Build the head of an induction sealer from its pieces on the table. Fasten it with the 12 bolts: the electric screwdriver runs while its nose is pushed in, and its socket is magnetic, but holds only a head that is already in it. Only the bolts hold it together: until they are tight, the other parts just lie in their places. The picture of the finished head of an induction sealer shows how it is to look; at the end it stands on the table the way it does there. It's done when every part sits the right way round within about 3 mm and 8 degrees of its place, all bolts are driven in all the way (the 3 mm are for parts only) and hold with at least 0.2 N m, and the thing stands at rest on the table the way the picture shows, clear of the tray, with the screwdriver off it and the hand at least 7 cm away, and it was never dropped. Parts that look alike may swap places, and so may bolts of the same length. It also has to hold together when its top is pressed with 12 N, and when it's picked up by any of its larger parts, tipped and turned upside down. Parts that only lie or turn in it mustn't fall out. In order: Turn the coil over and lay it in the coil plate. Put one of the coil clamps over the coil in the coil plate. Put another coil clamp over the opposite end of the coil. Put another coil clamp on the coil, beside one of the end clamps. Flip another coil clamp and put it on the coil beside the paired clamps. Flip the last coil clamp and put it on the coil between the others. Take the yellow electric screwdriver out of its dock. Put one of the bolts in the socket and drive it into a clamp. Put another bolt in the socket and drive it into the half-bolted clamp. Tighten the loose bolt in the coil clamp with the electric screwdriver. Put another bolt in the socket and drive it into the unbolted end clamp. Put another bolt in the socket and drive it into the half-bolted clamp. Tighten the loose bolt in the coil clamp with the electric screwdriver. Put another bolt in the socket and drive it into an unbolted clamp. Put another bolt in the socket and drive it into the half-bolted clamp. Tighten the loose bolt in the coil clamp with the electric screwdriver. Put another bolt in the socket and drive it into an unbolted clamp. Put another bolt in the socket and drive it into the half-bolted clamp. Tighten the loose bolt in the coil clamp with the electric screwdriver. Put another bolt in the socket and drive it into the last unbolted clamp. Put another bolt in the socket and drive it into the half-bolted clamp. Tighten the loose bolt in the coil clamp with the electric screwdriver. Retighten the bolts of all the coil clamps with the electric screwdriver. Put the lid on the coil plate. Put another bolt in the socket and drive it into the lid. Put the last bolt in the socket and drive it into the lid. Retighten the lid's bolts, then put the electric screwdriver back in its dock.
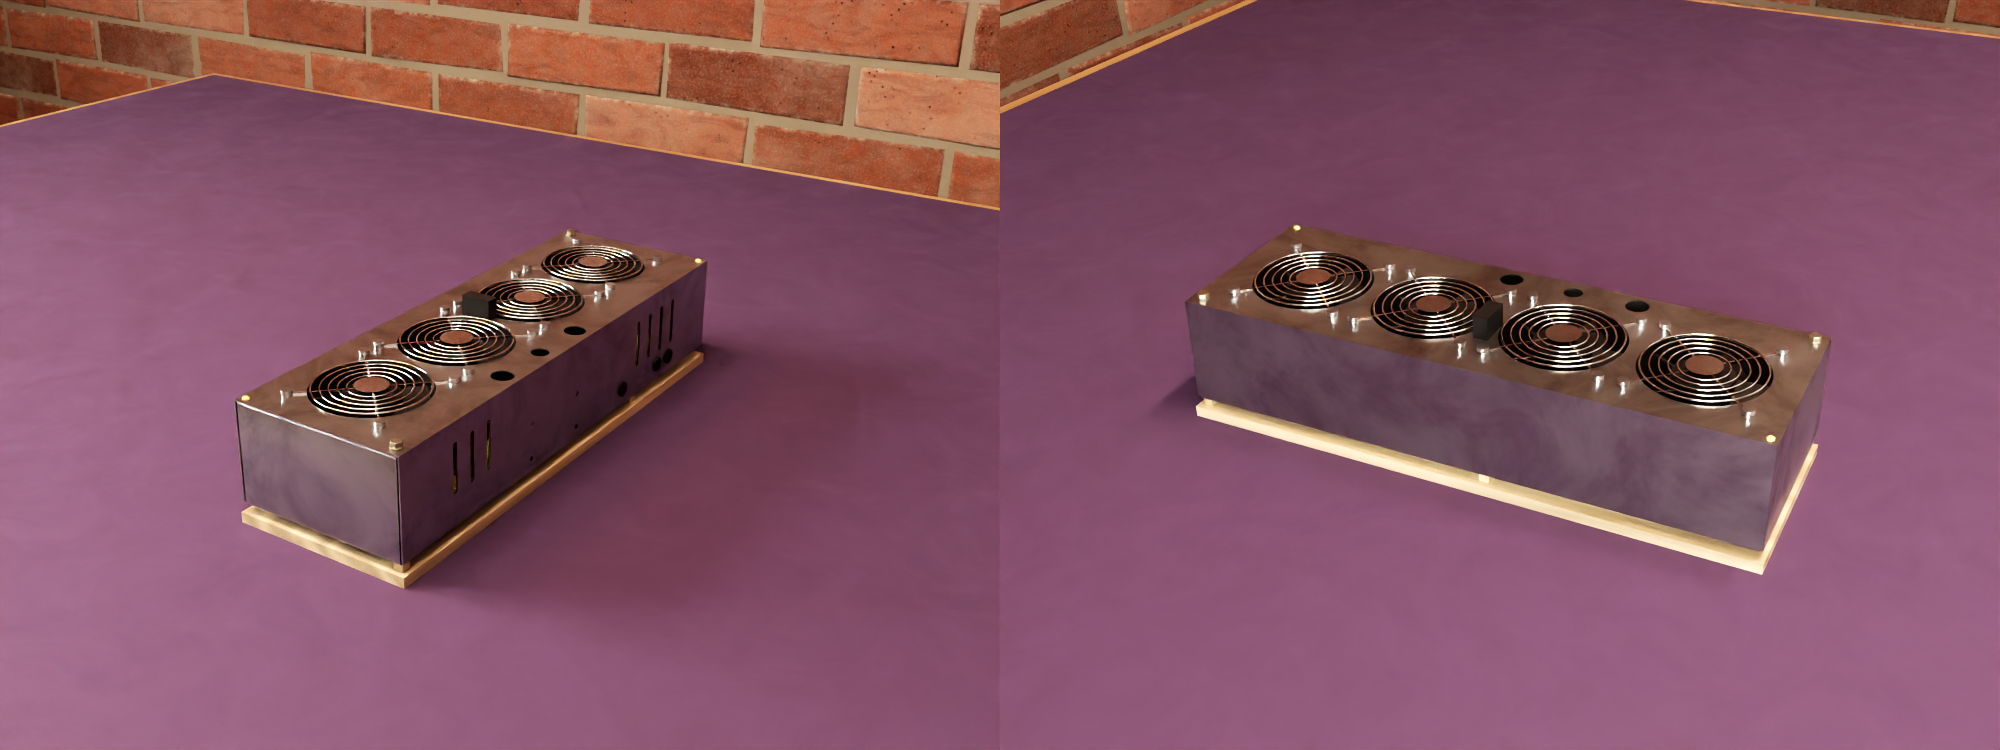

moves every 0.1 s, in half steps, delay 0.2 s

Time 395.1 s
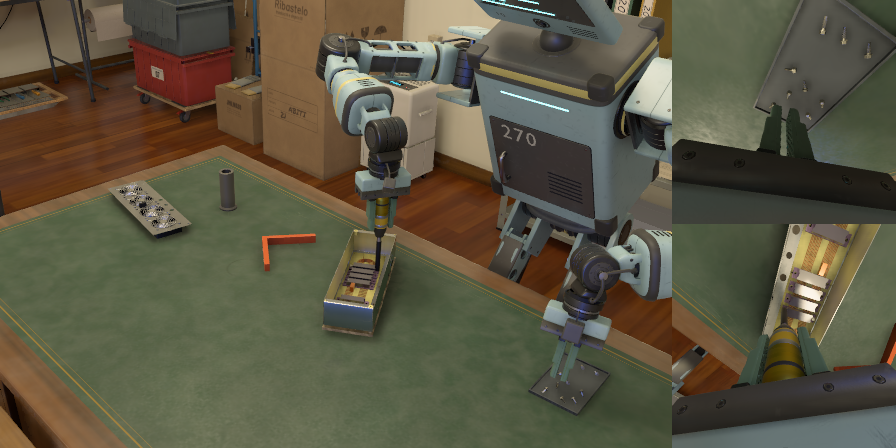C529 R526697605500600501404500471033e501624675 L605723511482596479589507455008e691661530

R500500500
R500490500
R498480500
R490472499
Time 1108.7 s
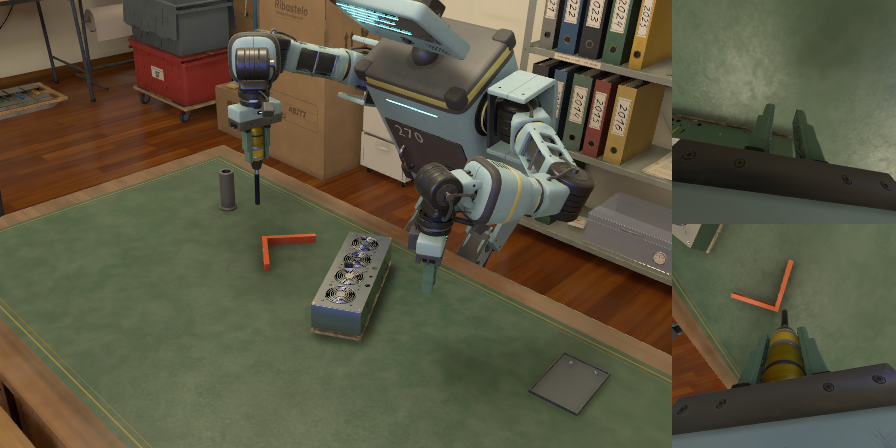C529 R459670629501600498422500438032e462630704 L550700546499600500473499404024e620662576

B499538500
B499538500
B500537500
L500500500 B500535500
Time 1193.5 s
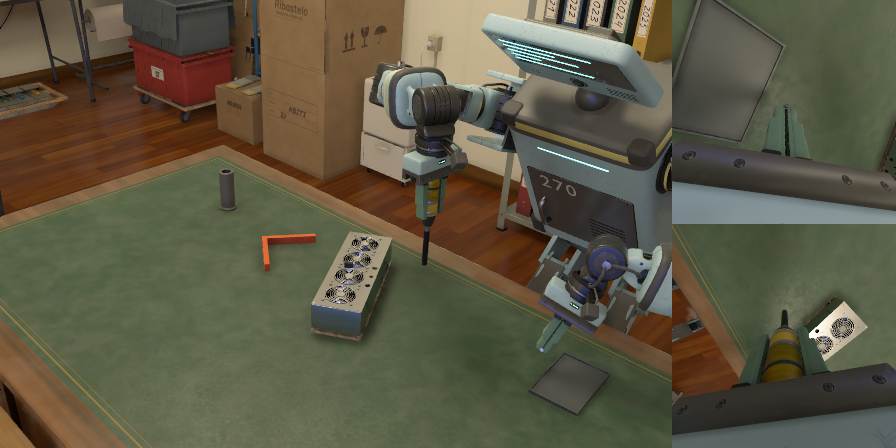C529 R547666560503600498422501437032e532628638 L598719528456590497420462547002e695682506

R503494440498500502500 L398468526458542549500
R501508462 L396468528454538549500
R502518480 L398466528450534548500
R500512494 L401466528448530548500
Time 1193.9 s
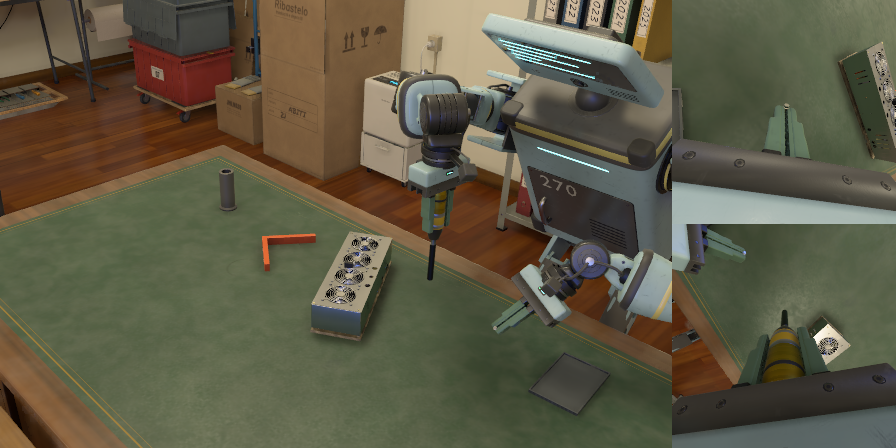C529 R548665544502600498422500437032e545628621 L573711535423563494461460583002e686689509

R500502498 L408468527448526546500
L418474526451520542500
L432478523457512535500
L455486517470506524500
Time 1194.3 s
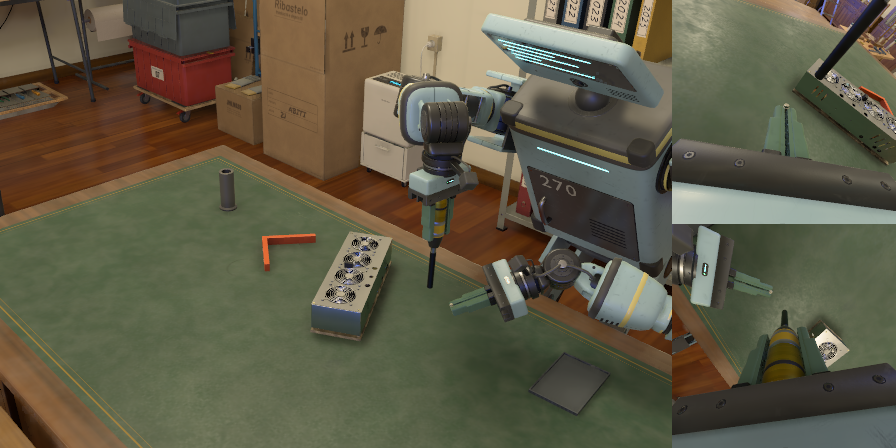C529 R548667543502600498422500437032e545629620 L553704541405531493489486598002e676697515

L473492508483504515500
L490498503491502507500
hold
L500500500
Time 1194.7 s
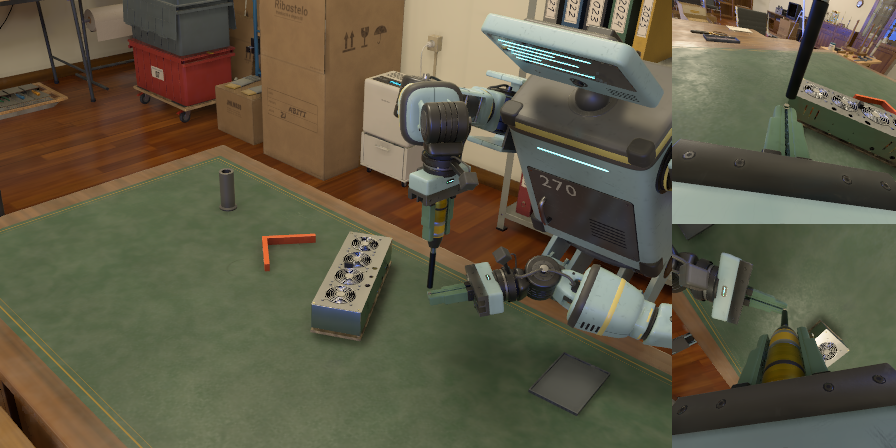C529 R548667543502600498422500437032e545629620 L547702543402518493493500600002e672701518

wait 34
R500504500
R498512500
R498514500 L500498500
R498510500
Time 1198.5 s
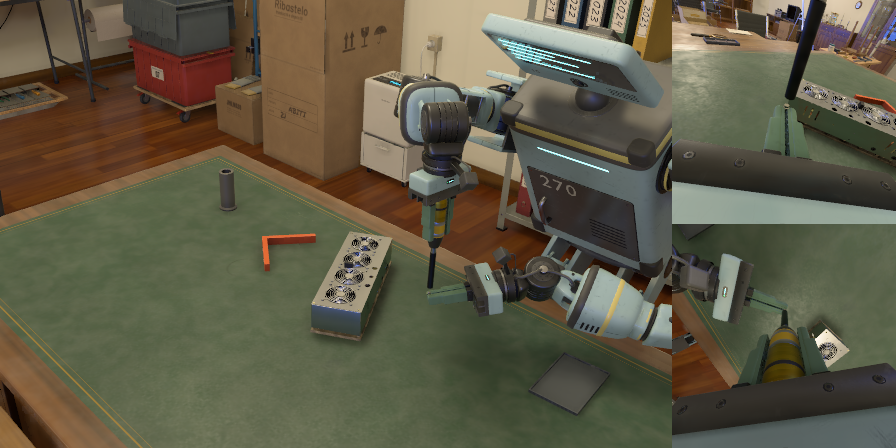C529 R548668543502600497422500437032e545630620 L547702543402518493493501600002e672701519

R502506500
R504504500
R502504502
R498502504
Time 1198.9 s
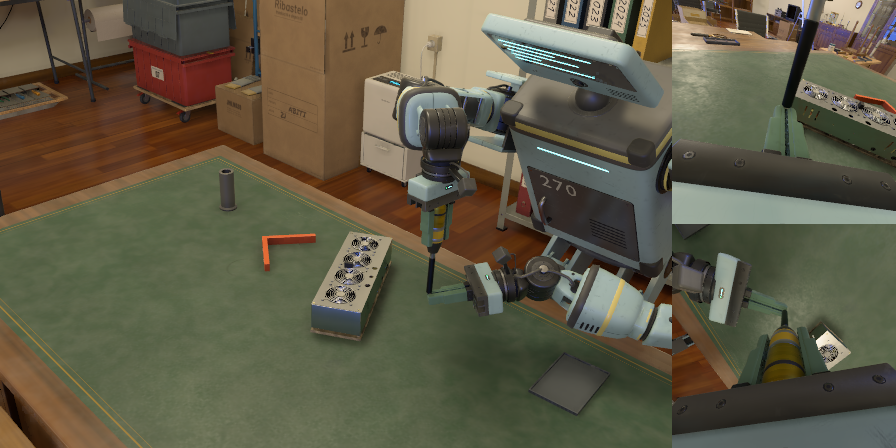C529 R547670543502600497422500437032e544631620 L547702543402518493493500600002e672701519

R496502502
R494502500
R498502498
R502502496
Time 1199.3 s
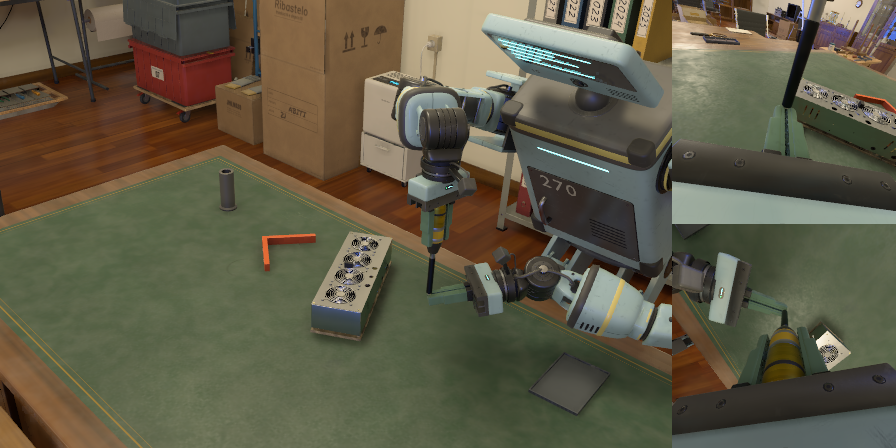C529 R547670543503600497422500437032e544631620 L546703543402518493493500600002e672701519

R506500498
R506500502
R504504502
R498506502
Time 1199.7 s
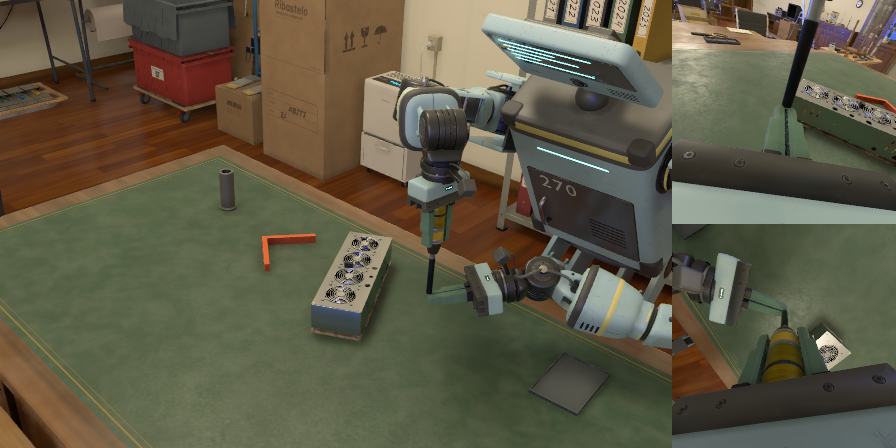C529 R547670543502600498422500437032e545631620 L547702543402518493493501600002e672701519

R498510500
R500510500
R502510500
R502510500
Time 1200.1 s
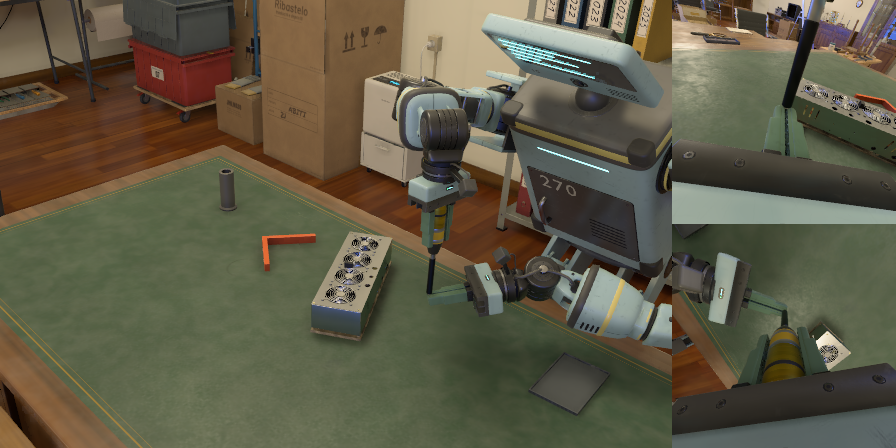C529 R547671543502600497422500437032e544631620 L547703543402519493493500600002e672701519

hold
R502508500
R502504500
R502500500
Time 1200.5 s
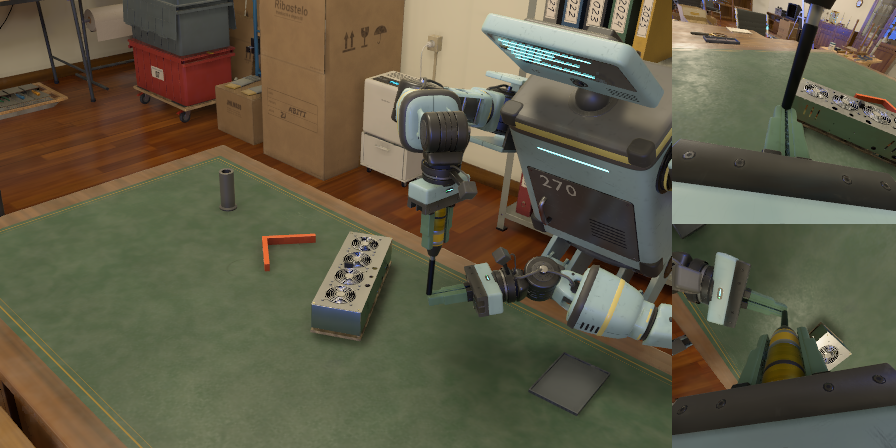C529 R548671543502600497422500437032e544631620 L547703543402518493493500600002e672701518

R502498500
R502498500
R500500500500500498500
hold
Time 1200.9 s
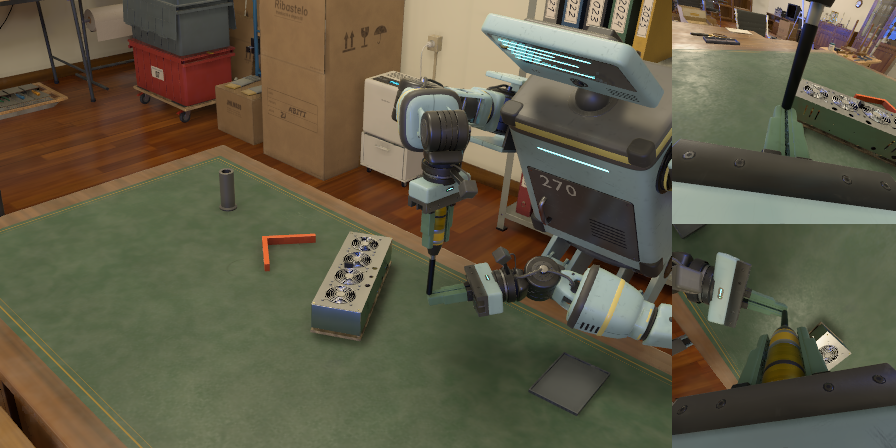C529 R548671543501600497422499437032e544631620 L547702543402518493493501600001e672701518

hold
R502502500
hold
hold
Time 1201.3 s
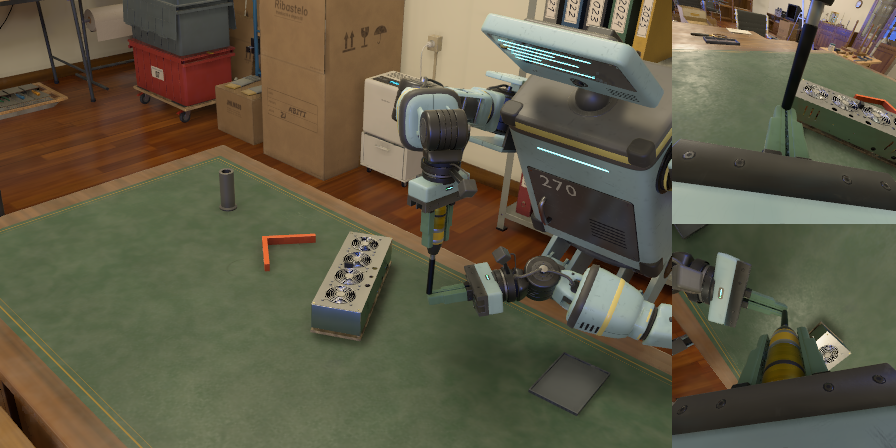C529 R548670543502600497422500437032e544631620 L547702543402518493493501600001e672701519

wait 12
L500500500500500500514
L500500500500500500511
hold
L500500500
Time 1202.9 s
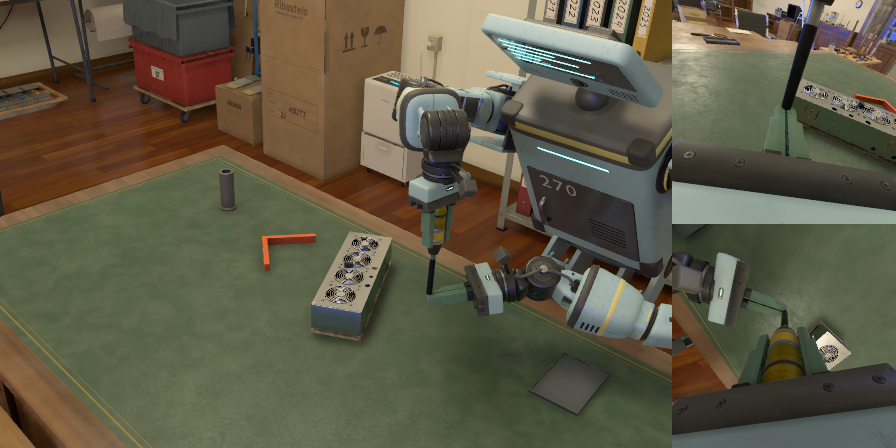C529 R548671543502600497422500437032e544631620 L547702543402518493493500600009e672701518

hold
hold
hold
R500492500
R500486500
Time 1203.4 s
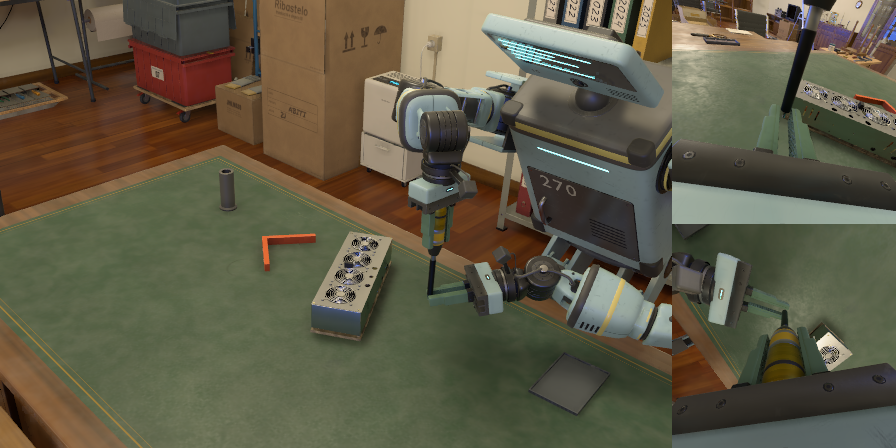C529 R548671543502600497422500437032e544631620 L547702543402518493493501600012e672701518

R500480500
R502476500
R502482500
hold
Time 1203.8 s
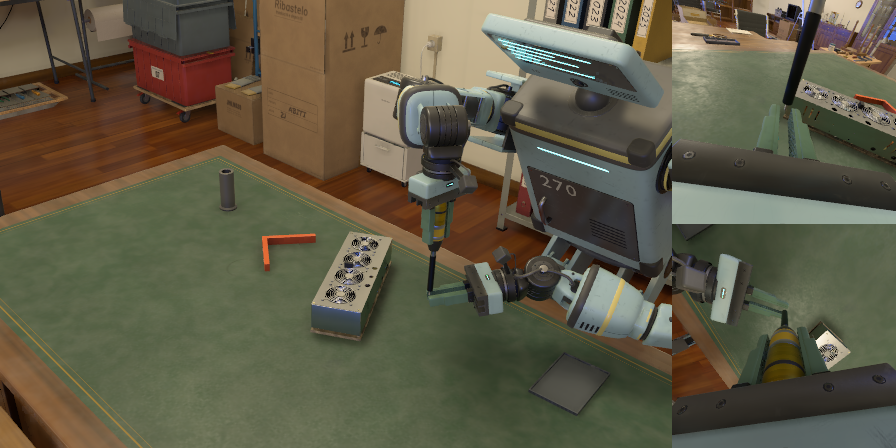C529 R548667543502600497422500437032e545629620 L547702543402518493493501600012e672701519

hold
hold
hold
hold
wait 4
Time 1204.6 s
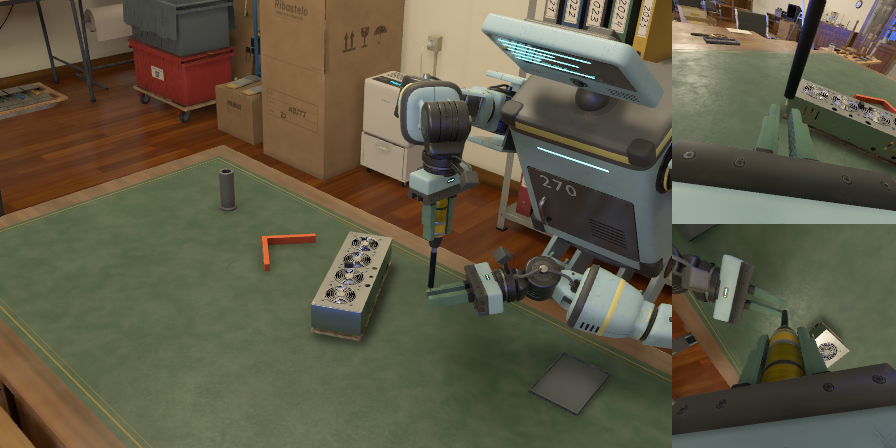C529 R548667543502600497422500437032e545629620 L547702543402518493493501600012e672701519

hold
hold
hold
hold
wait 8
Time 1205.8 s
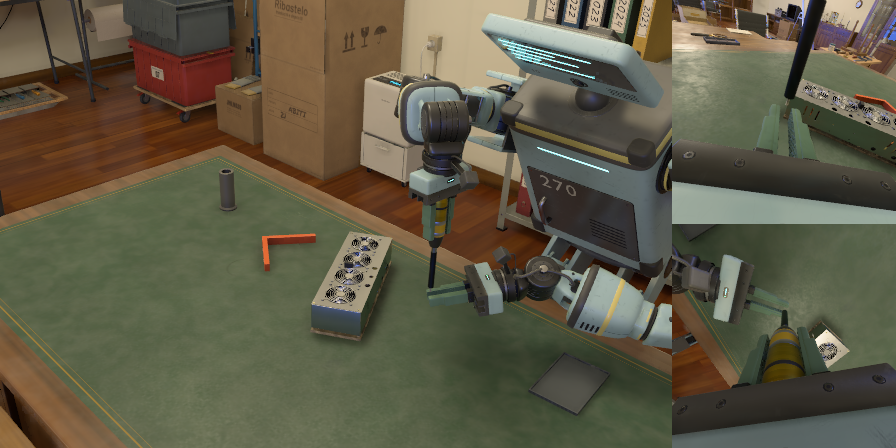C529 R548667543502600497422500437032e545629620 L547702543402518493493501600012e672701519

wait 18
R494500502
R484502503
R463508505
R437514507
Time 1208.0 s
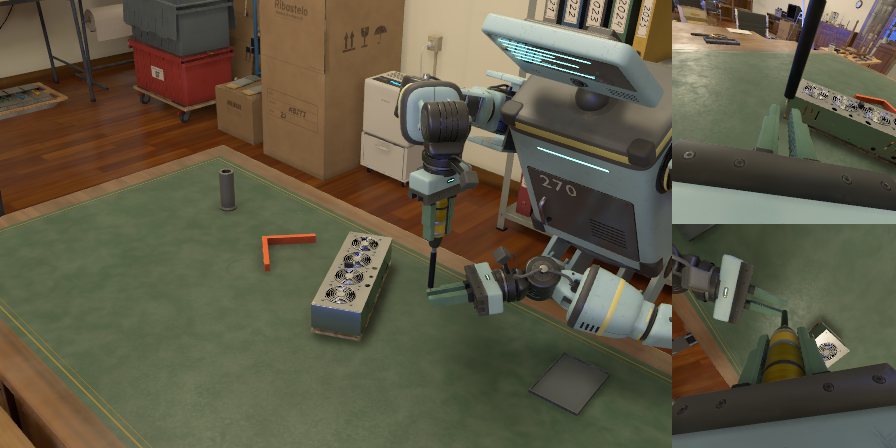C529 R547667543502600497422500437032e545629620 L547702543402518493493501600012e672701519

R415520511
R401522514
R403520514
R417516512
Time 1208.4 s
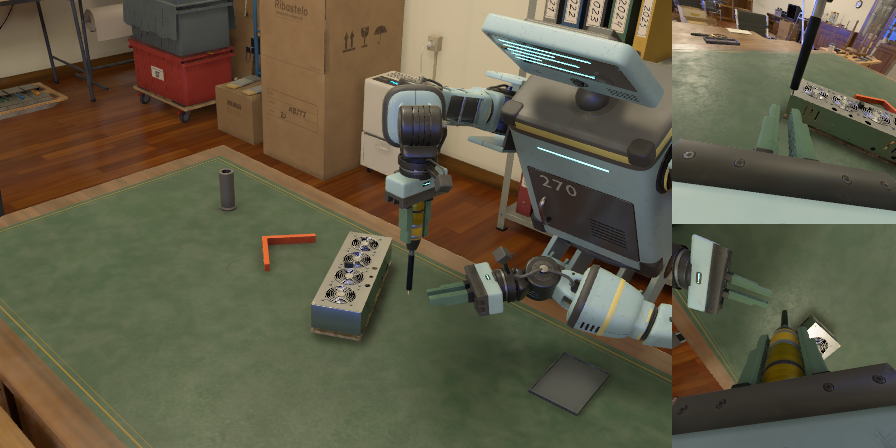C529 R535670545503600497422500437032e543632621 L547702543402518493493501600012e672701519

R439514505
R464518501
R484518501
R494510500
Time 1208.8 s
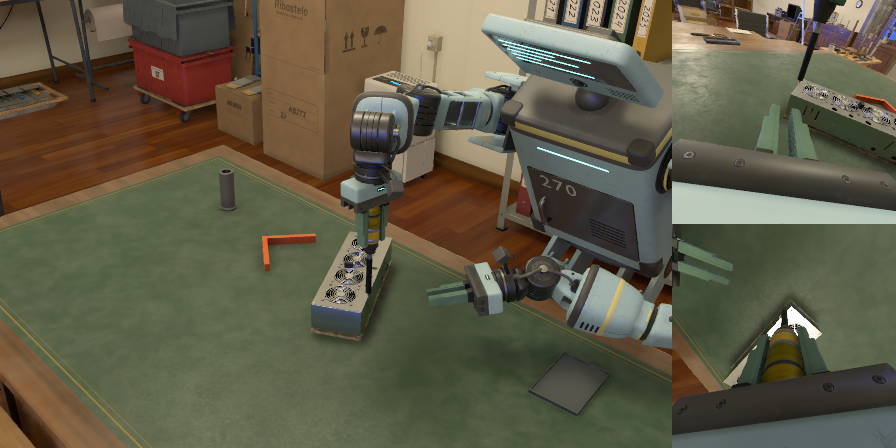C529 R517674548503600497422501437032e543635620 L547702543402518493493501600012e672701519

hold
R502498500
hold
hold
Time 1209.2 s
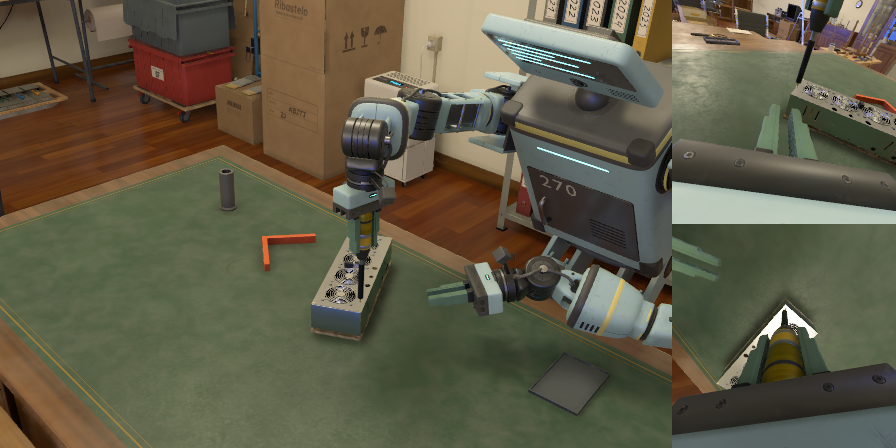C529 R515677548502600497422500437032e543636619 L547702543402518493493501600012e672701519

hold
hold
hold
hold
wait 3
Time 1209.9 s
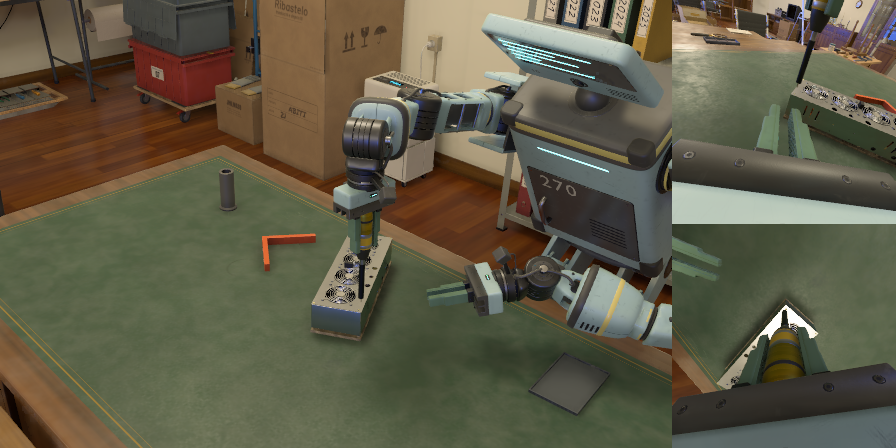C529 R515677548502600497422500437032e543636619 L547702543402518493493501600012e672701519

hold
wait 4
R500502500
R498510498
R496518496
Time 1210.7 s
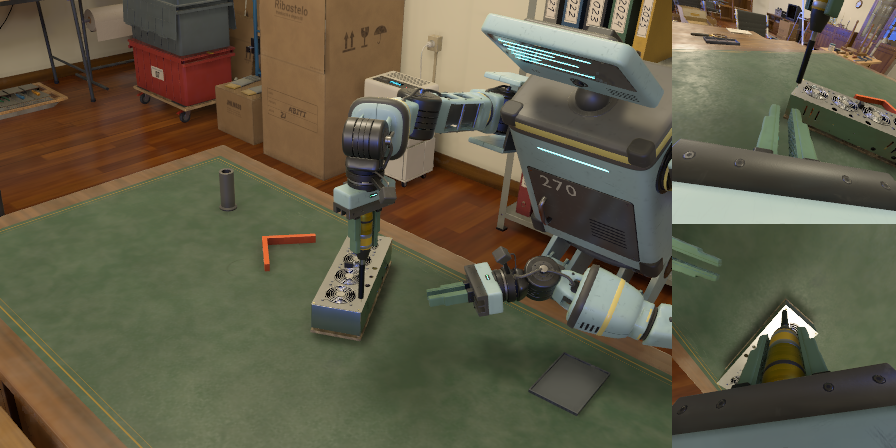C529 R515677548502600497422500437032e543637619 L547702543402518493493501600012e672701519

R498520494
R500516496
R500510498
R500504498
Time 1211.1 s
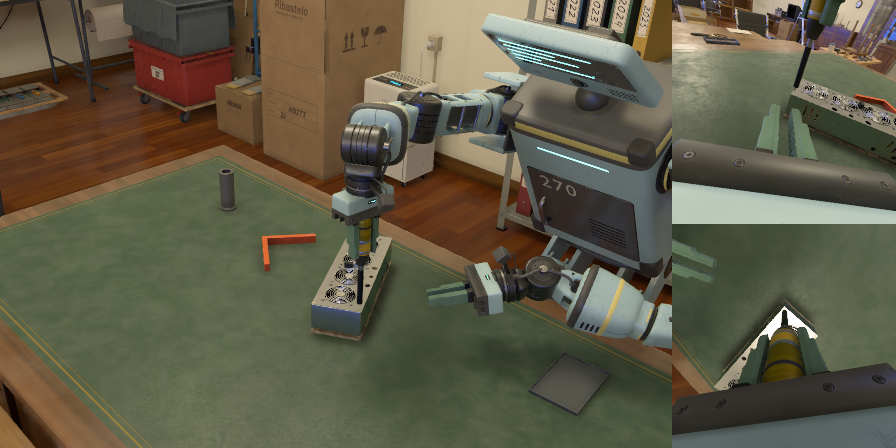C529 R514681547503600497422500437032e543639618 L547702543402518493493501600012e672701519

hold
hold
R500502500
hold
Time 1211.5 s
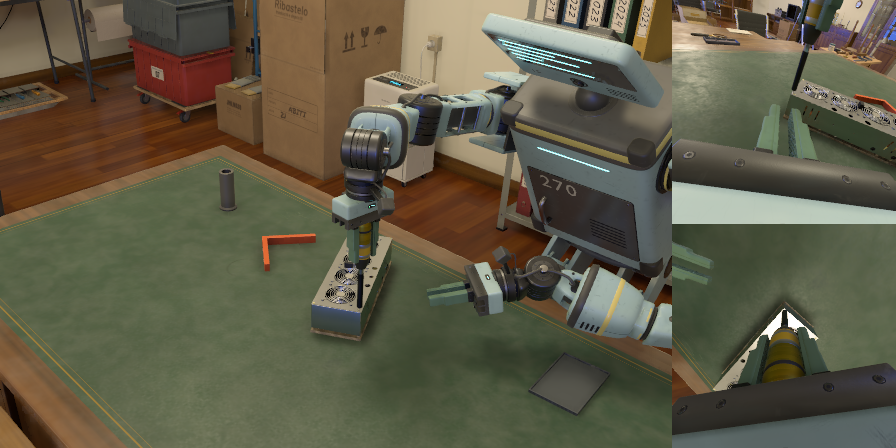C529 R514681547502600498422500437032e544639618 L547702543402518493493501600012e672701519

hold
hold
hold
hold
hold
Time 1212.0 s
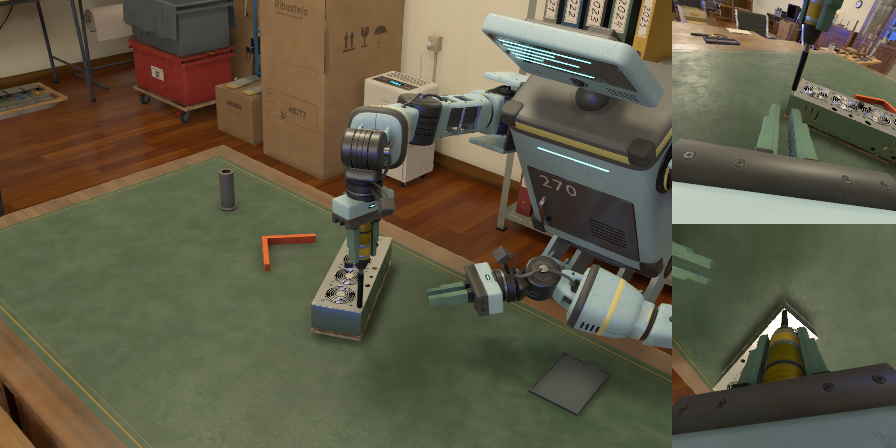C529 R514681547502600497422500437032e544639618 L547702543402518493493501600012e672701519

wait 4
R498500500
R498496502
R498498504
R498504502
hold
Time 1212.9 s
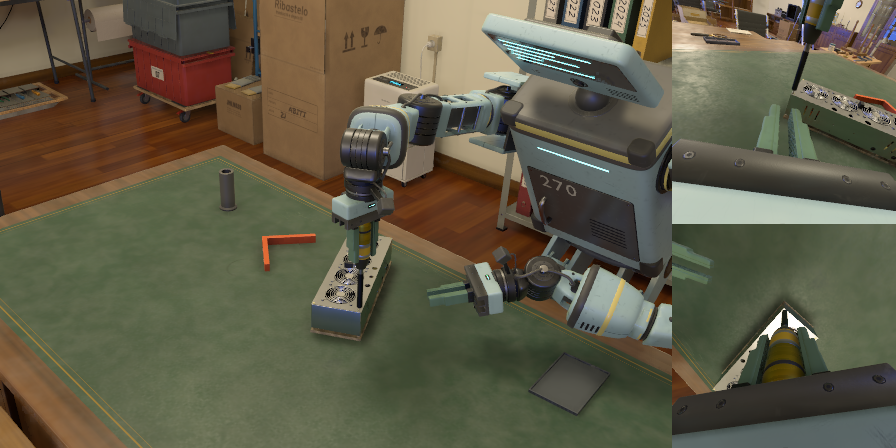C529 R514681547503600498422500437032e543639618 L547702543402518493493500600012e672701519

hold
hold
hold
hold
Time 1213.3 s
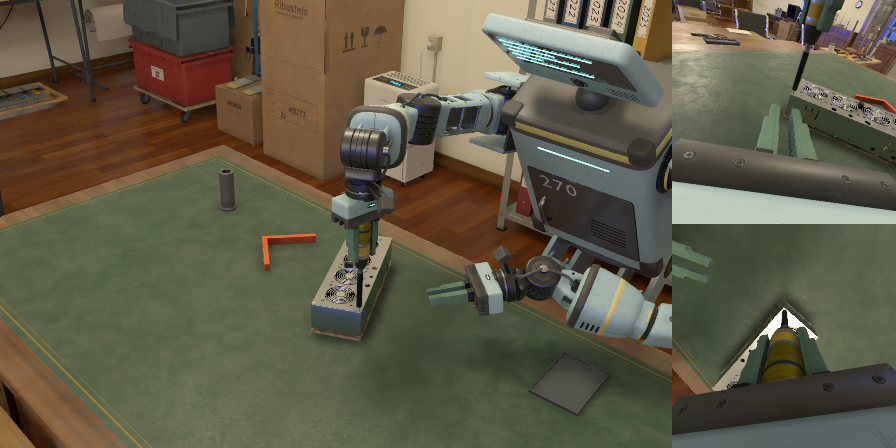C529 R514681547502600497422500437032e543639618 L547702543402518493493501600012e672701519

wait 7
R498504502
R498500502
R498500504
R500500506
R498502506
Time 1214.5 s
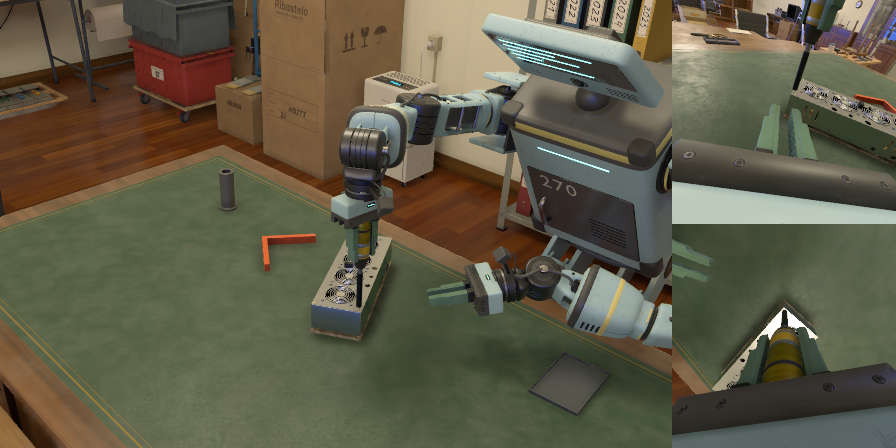C529 R514681547503600497422500437032e543639619 L547702543402518493493501600012e672701519

R496500502
R496498498
R498498494502500502500
R500498494
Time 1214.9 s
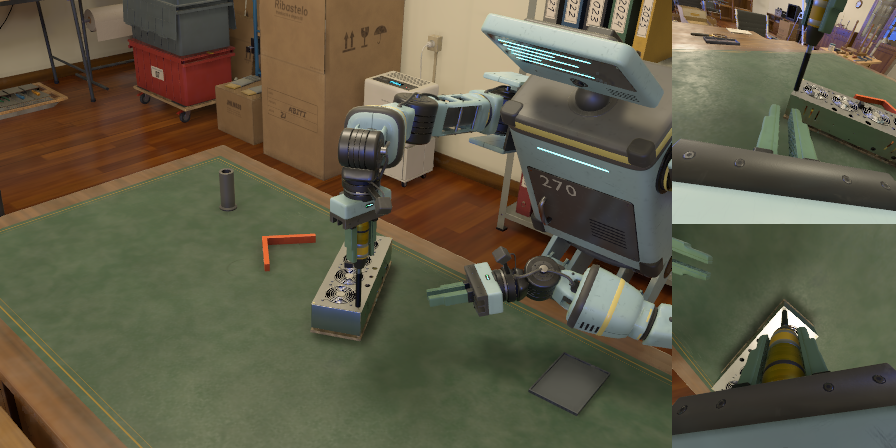C529 R513682548503600497422501437032e542639619 L547702543402518493493501600012e672701519

R502498494
R504496496
R504498498
R504498502
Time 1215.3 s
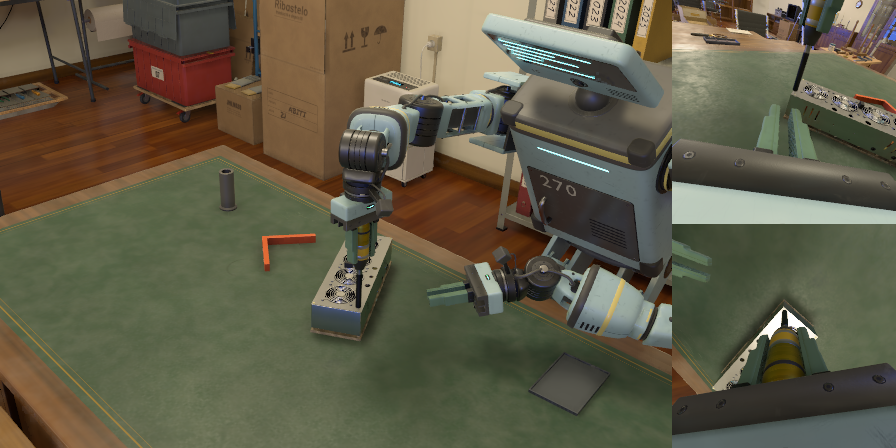C529 R514682547502600498422501437032e544639617 L547702543402518493493501600012e672701519

R504498504498500500500
R500498502
R496498502
R498500500
